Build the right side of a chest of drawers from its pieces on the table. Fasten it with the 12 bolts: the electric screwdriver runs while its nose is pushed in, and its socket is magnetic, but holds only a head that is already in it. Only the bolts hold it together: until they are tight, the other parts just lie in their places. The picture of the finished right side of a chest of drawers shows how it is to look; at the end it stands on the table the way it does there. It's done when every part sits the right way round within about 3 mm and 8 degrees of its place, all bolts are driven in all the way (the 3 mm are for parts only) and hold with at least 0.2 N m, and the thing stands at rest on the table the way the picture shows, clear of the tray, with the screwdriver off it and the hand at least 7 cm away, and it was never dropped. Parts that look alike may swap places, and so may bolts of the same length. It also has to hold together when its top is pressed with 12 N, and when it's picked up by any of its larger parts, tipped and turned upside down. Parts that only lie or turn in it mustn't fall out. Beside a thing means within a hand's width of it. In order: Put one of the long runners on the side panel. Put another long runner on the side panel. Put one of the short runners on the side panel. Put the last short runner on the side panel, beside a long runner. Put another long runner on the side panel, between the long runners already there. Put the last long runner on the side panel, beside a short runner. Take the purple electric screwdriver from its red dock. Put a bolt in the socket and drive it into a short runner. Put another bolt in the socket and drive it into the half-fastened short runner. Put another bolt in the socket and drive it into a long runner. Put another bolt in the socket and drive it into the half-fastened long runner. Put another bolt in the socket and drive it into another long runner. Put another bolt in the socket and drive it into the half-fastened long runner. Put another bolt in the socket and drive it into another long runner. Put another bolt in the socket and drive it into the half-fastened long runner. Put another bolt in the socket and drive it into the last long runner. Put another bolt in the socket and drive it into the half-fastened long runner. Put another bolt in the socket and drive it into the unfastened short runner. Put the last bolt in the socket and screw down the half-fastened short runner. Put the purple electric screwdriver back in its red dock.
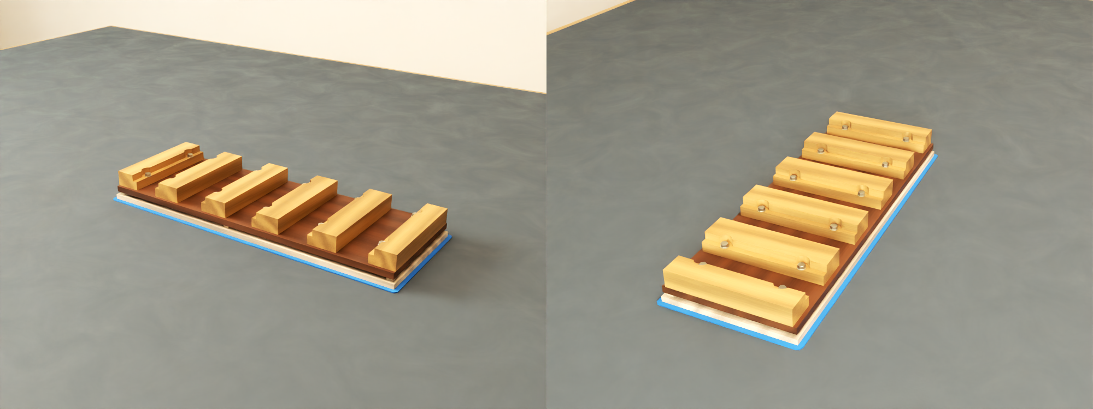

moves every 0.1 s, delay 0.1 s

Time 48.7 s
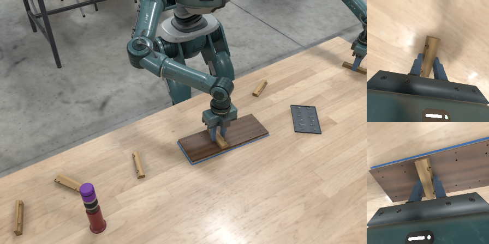C545 R531735470500600500590500545027e464670505 L689738583501600500439500420027e647656639

hold
hold
R500499500
R500497500 L500497500
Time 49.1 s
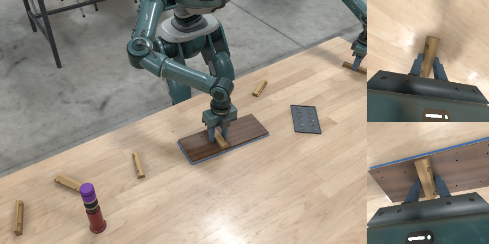C545 R531735470500600499590500545039e464670505 L689738583501600500439500420027e647656639

R500493500 L500493500
R500485500 L500487500
R500478500500500500517 L498482498
R500473499 L493478494500502500500
